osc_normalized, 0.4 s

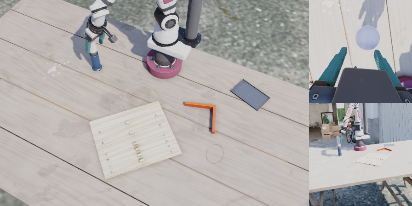R 174 -248 171, -8 -32 -94, -97 26 -1, 62. Camera 862 392 1091, -49 -25 -83, -46 89 0

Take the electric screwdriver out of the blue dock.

[-0.082, -0.194, -0.104, 0.000, 0.000, 0.000, -0.55]
